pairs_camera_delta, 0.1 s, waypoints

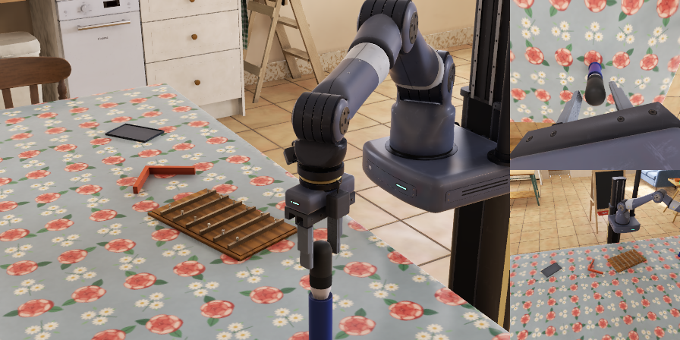R 102 129 1173, 3 92 40, 71 -30 63, 54. Base. Camera 773, -3 -92 -40

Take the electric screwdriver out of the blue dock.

position x=+2 y=+33 z=+14 rotation rx=-0.1 ry=-0.1 rz=+0.3 grip=-3 | base forward=+0 left=+0 turn_left=+0.0
